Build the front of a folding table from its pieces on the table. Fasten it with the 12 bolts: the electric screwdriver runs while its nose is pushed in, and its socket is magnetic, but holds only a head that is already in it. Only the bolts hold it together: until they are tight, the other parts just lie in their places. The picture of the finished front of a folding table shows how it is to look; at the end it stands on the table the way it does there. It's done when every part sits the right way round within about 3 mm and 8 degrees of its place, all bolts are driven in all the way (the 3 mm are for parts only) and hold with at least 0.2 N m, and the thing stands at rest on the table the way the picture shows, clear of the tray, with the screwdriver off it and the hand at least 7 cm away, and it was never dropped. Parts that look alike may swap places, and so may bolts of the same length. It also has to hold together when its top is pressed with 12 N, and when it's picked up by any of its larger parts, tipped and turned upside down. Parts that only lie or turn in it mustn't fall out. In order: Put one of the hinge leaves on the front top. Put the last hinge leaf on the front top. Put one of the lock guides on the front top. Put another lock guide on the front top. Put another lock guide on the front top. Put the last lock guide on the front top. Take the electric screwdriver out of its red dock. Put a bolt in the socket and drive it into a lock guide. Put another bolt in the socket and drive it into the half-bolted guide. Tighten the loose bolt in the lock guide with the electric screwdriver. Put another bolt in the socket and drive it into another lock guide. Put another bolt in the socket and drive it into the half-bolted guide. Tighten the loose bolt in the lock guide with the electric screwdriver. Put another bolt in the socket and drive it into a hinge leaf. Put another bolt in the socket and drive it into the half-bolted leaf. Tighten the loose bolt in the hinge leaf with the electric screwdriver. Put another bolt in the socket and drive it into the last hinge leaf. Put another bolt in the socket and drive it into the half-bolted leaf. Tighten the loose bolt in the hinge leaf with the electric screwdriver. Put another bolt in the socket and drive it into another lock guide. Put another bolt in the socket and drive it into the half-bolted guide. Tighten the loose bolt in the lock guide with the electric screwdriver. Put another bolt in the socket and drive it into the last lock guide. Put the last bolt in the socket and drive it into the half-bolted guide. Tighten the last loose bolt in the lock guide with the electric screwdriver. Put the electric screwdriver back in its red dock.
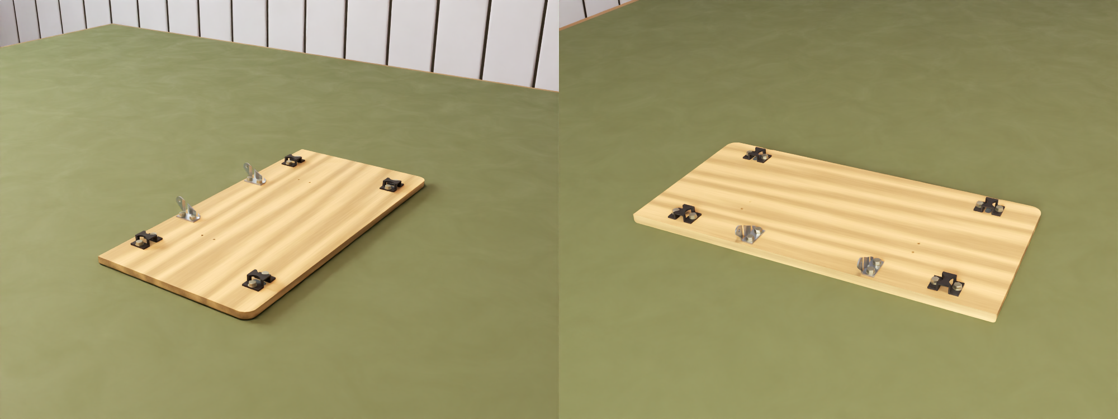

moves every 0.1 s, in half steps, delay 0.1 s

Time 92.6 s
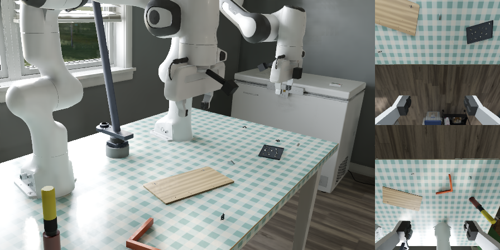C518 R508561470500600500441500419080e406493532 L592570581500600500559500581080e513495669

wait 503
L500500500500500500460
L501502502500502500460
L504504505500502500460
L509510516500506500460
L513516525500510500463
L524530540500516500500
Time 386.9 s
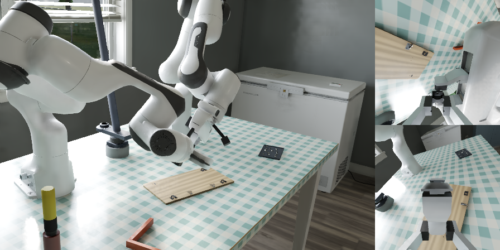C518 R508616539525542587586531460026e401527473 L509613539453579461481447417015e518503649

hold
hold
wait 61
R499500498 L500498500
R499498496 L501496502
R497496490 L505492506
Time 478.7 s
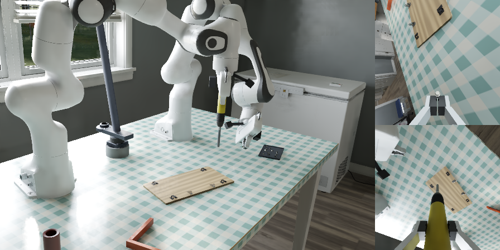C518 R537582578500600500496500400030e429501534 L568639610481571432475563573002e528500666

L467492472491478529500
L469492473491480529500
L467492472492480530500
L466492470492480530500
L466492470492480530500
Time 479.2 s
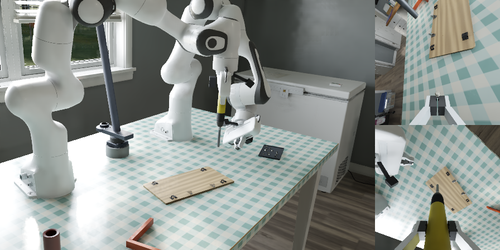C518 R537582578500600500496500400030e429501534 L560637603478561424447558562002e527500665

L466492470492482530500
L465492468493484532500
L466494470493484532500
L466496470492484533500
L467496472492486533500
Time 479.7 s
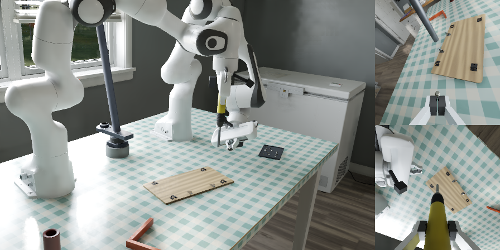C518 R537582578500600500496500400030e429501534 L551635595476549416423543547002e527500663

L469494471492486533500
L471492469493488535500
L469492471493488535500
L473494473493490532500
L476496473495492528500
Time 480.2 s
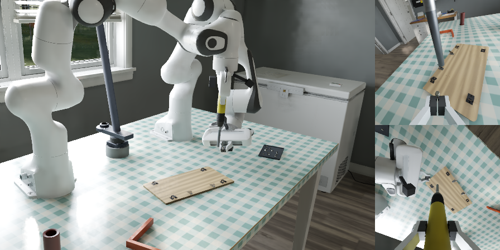C518 R537582578500600500496500400030e429501534 L542633586474534410407516532002e530503660

L481500477495494523500
L488500479496494518500
L491502484497496512500
L496502488499498506500
L497502492
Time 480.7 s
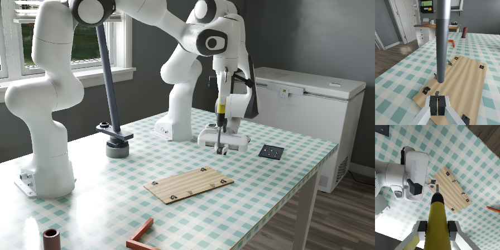C518 R537582578500600500496500400030e429501534 L538633580474526407404500527002e533505657

hold
hold
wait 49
R501500502
R505508504
R507514507
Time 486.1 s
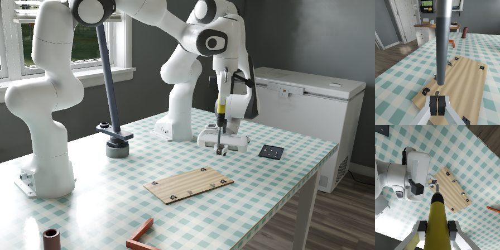C518 R537583578500600500496500400029e429501534 L538633580474526407404500527002e533506656

R507516507
hold
hold
hold
hold
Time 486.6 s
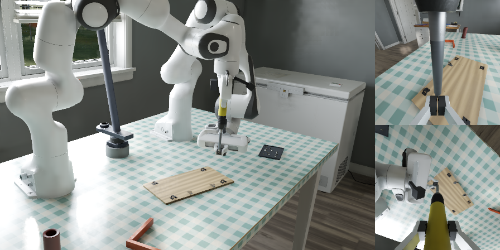C518 R538585579500600500496500400029e432502533 L538633580474526407404500527002e533506656

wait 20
R500500500
R500502500
R500504500
R500504500
R500502500500504500500
R500502500500510500500
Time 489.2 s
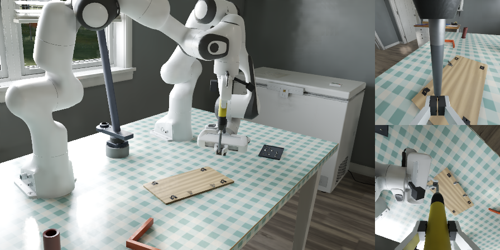C518 R538586579500600500496500400029e432502533 L538633580474527407404500527002e533506656

R500500500500514500500
R502500499500514500500
R502500499500514500500
R499502498500514500500
R500502500500514500500
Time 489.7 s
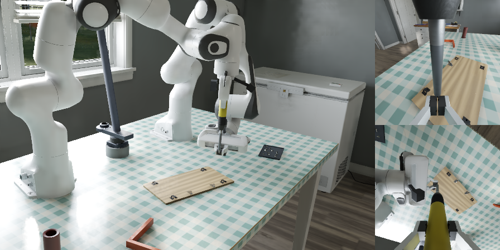C518 R538586579500600501485500401030e432503533 L538633580474527407404500527002e533506656

R500502500500514500500
R500502500500514500500
R498502501500514500500
R498502501500514500500
R500502500500514500500
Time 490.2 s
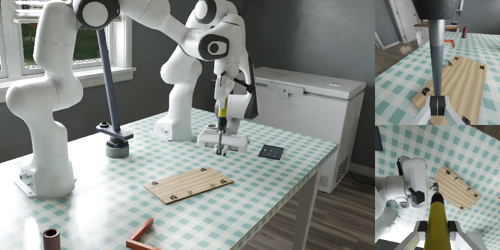C518 R538586579500600500473500404030e432502534 L538633580474527407404500527001e533506656

R500500500500514500500
R500500500500514500500
R500500500500514500500
R500500500500514500500
R502500499500514500500
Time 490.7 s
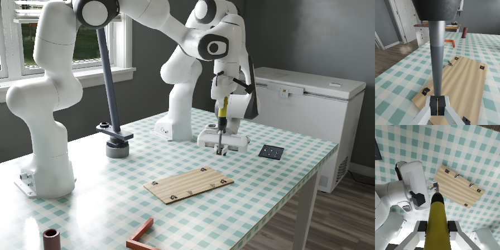C518 R538586579500600500459500409030e432502535 L538633580474527407404500527001e533506656

R499500498500514500500
R500500500500514500500
R500498500500512500500
R500500500500512500500
R500500500500514500500
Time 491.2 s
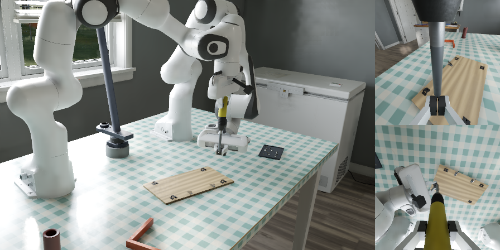C518 R538586579500600500449500414030e431502535 L538633580474527407404500527002e533506656

R500498500500514500500
R500498500500514500500
R500498500500514500500
R500500500500514500500
R500498500500514500500
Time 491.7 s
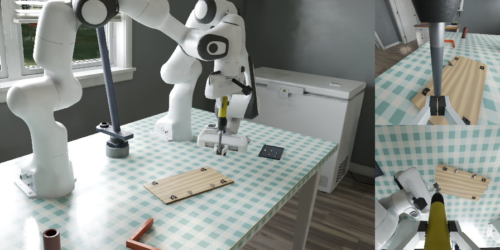C518 R538586579500600500437500422030e431502536 L538633580474526407404500527002e533506656

R500498500500514500500
R501498502500514500500
R500498500500514500500
R500498500500512500500
R500498500500512500500
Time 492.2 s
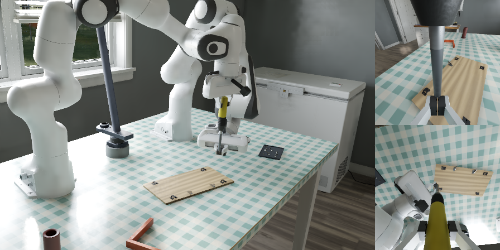C518 R538587579500600500427500431030e431502536 L538633580474526407404500527001e533506656

R500498500500514500500
R500498500500514500500
R500498500500514500500
R500496500500514500500
R500496500500514500500
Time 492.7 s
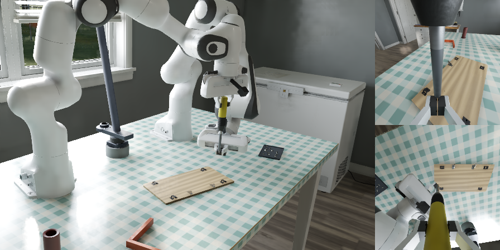C518 R538587579500600500419500441030e431502537 L538633580474526407404500527001e533506656

R500498500500514500500
R500498500500514500500
R500498500500514500500
R501498502500514500500
R501498502500514500500
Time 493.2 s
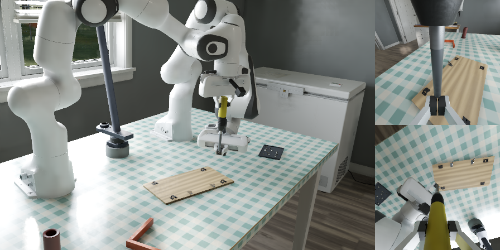C518 R538587579500600500412500452030e431501537 L538633580474526407404500527002e533506656

R500498500500514500500
R500498500502514499500
R500498500502514499500
R500498500500512500500
hold
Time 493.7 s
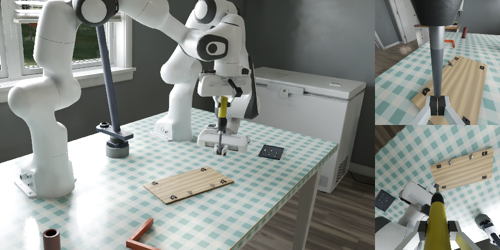C518 R538587579500600500407500464030e431501538 L538633580474526407404500527001e533506656

R500498500502496499500
R500498500500490500500
R500498500500490500500
hold
hold
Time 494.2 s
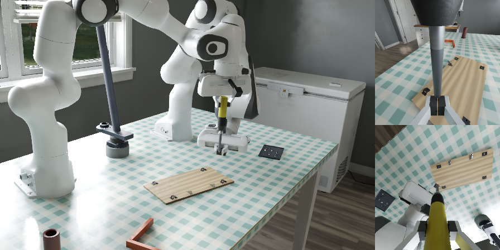C518 R538587579500600500408500462029e431501538 L538633580474526407404500527001e533506656

hold
hold
hold
hold
hold
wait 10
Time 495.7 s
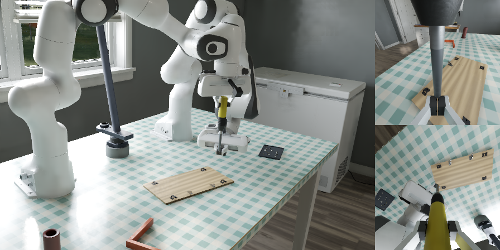C518 R538587579500600500408500462029e431501538 L538633580474526407404500527001e533506656

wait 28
L500500500500500500515
L500500500500500500511
R500496500
hold
hold
R499498498
